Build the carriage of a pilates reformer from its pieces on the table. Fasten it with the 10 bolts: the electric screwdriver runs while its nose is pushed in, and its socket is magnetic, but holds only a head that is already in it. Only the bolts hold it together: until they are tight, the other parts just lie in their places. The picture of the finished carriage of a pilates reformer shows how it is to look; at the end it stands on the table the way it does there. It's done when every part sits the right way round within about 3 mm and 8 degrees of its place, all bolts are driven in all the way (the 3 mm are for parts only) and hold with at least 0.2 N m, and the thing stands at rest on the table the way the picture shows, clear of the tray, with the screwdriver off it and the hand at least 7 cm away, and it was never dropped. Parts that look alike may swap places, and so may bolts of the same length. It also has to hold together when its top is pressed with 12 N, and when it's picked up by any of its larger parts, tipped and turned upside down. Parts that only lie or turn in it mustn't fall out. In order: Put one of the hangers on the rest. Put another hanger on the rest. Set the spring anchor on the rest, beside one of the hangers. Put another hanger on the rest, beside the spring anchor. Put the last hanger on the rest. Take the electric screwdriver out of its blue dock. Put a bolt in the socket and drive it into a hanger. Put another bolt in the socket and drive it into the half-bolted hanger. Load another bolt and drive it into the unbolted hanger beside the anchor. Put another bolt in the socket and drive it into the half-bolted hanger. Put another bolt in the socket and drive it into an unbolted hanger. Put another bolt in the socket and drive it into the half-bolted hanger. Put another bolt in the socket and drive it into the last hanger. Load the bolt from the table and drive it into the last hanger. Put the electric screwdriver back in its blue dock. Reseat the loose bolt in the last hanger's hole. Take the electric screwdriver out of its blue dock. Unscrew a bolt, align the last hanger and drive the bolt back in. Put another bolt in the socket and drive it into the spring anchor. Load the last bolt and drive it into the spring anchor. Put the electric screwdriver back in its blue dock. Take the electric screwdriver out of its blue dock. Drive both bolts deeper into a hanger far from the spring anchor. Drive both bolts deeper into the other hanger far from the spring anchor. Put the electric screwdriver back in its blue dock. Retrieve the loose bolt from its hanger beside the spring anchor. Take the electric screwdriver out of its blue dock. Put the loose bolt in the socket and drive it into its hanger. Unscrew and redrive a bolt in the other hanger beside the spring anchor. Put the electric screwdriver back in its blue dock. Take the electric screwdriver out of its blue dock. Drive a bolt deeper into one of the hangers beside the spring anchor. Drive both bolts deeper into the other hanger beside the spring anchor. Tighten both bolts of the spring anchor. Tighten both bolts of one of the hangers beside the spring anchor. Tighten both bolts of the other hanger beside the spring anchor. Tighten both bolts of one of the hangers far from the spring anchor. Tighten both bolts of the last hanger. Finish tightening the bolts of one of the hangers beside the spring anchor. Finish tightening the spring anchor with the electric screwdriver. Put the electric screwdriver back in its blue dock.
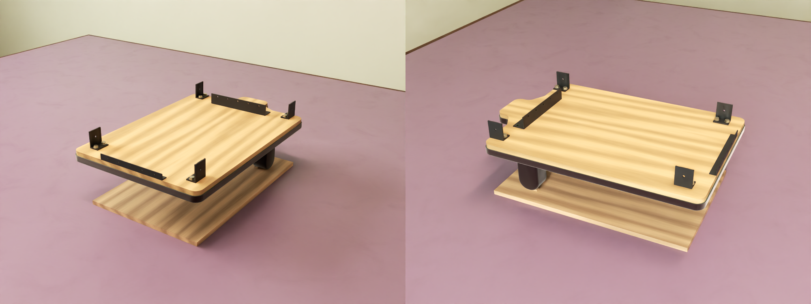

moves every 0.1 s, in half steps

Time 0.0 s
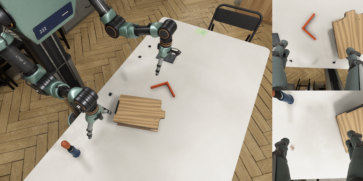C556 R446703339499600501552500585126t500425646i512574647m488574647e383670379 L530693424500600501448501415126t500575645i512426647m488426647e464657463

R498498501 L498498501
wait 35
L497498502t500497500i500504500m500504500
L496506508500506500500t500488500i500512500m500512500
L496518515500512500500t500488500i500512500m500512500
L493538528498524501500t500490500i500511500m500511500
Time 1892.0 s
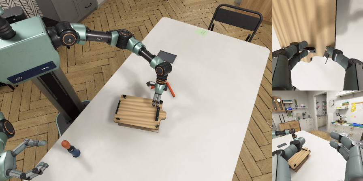C556 R417646289596500528528502404056t500463646i512536647m488536647e331694327 L521745392487593464532538587044t500531645i512470647m488470647e471682467

L495496496
L494498495
L492498496
L492498496
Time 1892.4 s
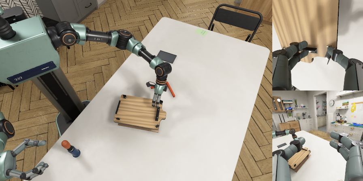C556 R417646289596500528528502404056t500463646i512536647m488536647e331694327 L521745391487593464532538587044t500531645i512470647m488470647e471682466

L492496496
L494496495
L495496496
L495498496
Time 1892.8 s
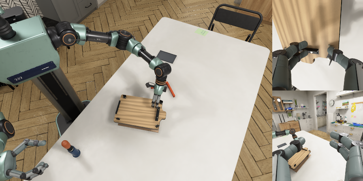C556 R418646289596500528528502404056t500463646i512536647m488536647e331694327 L520745390487593465532538587044t500531646i512470647m488470647e471683466

L494498495
L494496495
L494496495
L492498496
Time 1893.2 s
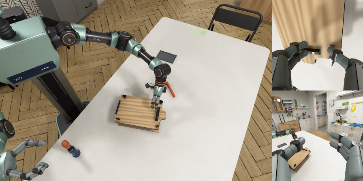C556 R417646289596500528528502404056t500463646i512536647m488536647e331694327 L519745388487593464532538587044t500531646i512470647m488470647e471683465

L493498498
hold
hold
hold
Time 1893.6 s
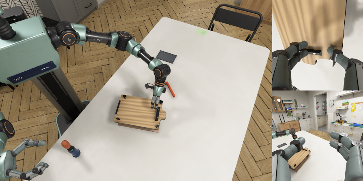C556 R417646289596500528528502404056t500463646i512536647m488536647e331694327 L519745388487593464532538587044t500531646i512470647m488470647e471684465

hold
hold
hold
hold
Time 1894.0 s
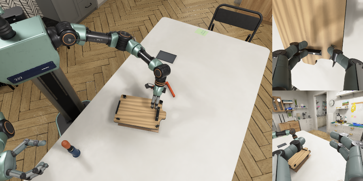C556 R417646289596500528528502404056t500463646i512536647m488536647e331694327 L519745388487593464532538587044t500531646i512470647m488470647e471684465

hold
hold
hold
hold
hold
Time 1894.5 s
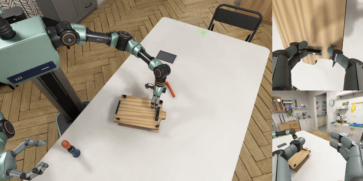C556 R417646289596500528528502404056t500463646i512536647m488536647e331694327 L519745388487593464532538587044t500531646i512470647m488470647e471684465

hold
hold
hold
hold
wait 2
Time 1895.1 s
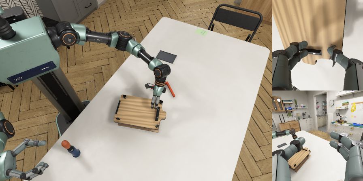C556 R417646289596500528528502404056t500463646i512536647m488536647e331694327 L519745388487593464532538587044t500531646i512470647m488470647e471684465

hold
hold
hold
hold
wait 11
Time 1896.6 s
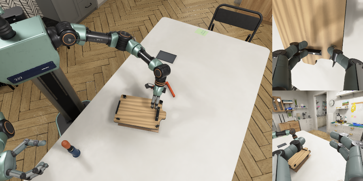C556 R417646289596500528528502404056t500463646i512536647m488536647e331694327 L519745388487593464532538587044t500531646i512470647m488470647e471684465

hold
hold
hold
hold
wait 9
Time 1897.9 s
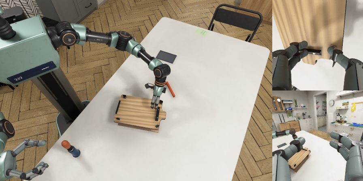C556 R417646289596500528528502404056t500463646i512536647m488536647e331694327 L519745388487593464532538587044t500531646i512470647m488470647e471684465

hold
hold
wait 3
L496494501
L496490501
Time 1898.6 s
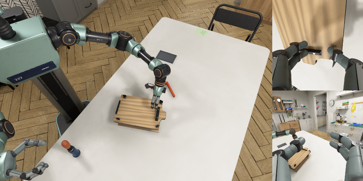C556 R417646289596500528528502404056t500463646i512536647m488536647e331694327 L519745388487593464532538587044t500531646i512470647m488470647e471684465

L497482502t500492500i500509500m500508500
L497474502500498500500t500488500i500513500m500513500
L495468504503494500500t500488500i500513500m500513500
L495462504510484503500t500488500i500514499m500513499
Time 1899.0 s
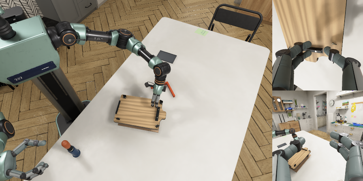C556 R418646289596500528528502404056t500463646i512536647m488536647e331694327 L519740388488593465530537588024t500521646i512480647m488481647e472680467

L492462506516468505500t500496499i500505499m500504499
L489460508525452507500t500486495i500512496m500511496
L490462513531438505500t500476488i500519492m500519492
L492460516534426502500t500472484i500522489m500523489
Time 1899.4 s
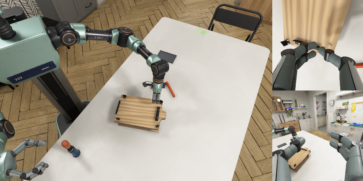C556 R417646289596500528528502404056t500463646i512536647m488536647e331694327 L518733390493597477500523597000t500505641i512494644m488493644e473678466

L496460518532416496500t500482490i500516493m500516493
L499462518528408491500t500490495i500510496m500510496
L503472518524404485500t500495498i500506498m500506498
L503490515520402480500t500511506i500492504m500492504
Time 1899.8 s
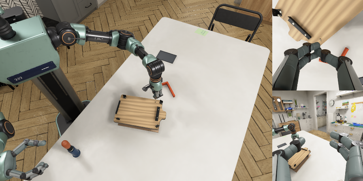C556 R417646289596500528528502404056t500463646i512536647m488536647e331694327 L519726394507600497442506581000t500502640i512497643m488497643e474680462

L504512512517402475500
L503530510512400469500
L499542508508398464500
L493542508504400462500
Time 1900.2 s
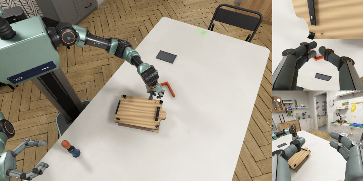C556 R418646289596500528528502404056t500463646i512536647m488536647e331694327 L520732396522596517405517525004t500511645i512490647m488490646e469692454

L490536507501410462500
L489532506500422463500
L491528504499442471500
L494522502499464481500
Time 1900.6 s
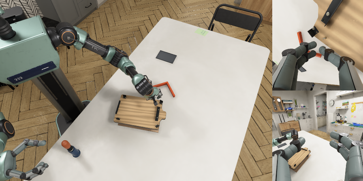C556 R417646289596500528528502404056t500463646i512536647m488536647e331694327 L519739397531590532412540473005t500512645i512490647m488490647e462703447

L497516502500482490500
L497510502499492496500
L498504501
L498500501
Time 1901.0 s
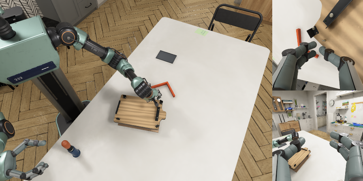C556 R417646289596500528528502404056t500463646i512536647m488536647e331694327 L519742398532588534417543465005t500512645i512490647m488490647e460705445

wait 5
Lt500498500i500503500m500502500
Lt500496500i500505500m500505500
Lt500496500i500505500
Lt500496500i500504500m500505500
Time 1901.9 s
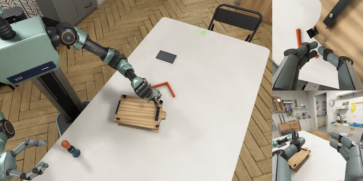C556 R417646289596500528528502404056t500463646i512536647m488536647e331694327 L519742397532588534417543465000t500509645i512493647m488493647e460705445

Lt500499499i500502499m500501499
Lt500496498i500504498m500503498
Lm500503499
Li500503499
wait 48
L497502502501502502500
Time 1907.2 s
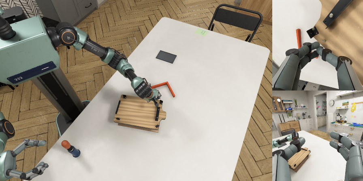C556 R417646289596500528528502404056t500463646i512536647m488536647e331694327 L519742397532588534417543466000t500506644i512497646m488496646e460705445

L497506502505506504500
L498510501506510505500
L498510501506510508500
L500510503505508506500
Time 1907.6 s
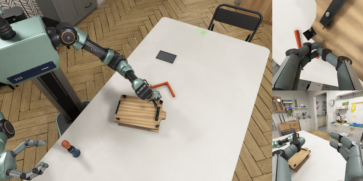C556 R417646289596500528528502404056t500463646i512536647m488536647e331694327 L519744398530589536413540473000t500506644i512497646m488496646e459705444

L500510503504506505500
L498508501501504502500
L498506501
L497504502
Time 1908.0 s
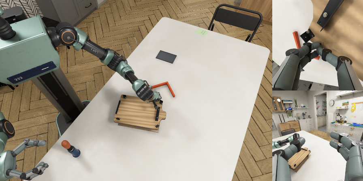C556 R417646289596500528528502404056t500463646i512536647m488536647e331694327 L520747398529589536412540475000t500506644i512497646m488496646e459706443

L497502502
hold
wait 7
L498498501
L498500501
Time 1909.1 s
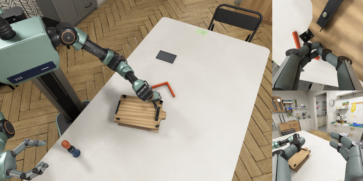C556 R417646289596500528528502404056t500463646i512536647m488536647e331694327 L520747398529589536412540475000t500506644i512497646m488496646e458706443

hold
hold
hold
Lt500498500
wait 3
Li500502499
L496498501
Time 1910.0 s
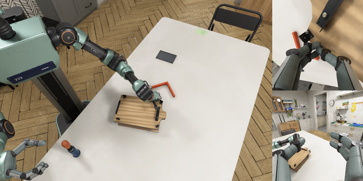C556 R417646289596500528528502404056t500463646i512536647m488536647e331694327 L520747398529589536412540475000t500505644i512497646m488497646e458706443

Lm500502499
hold
L498498501i500501500
hold
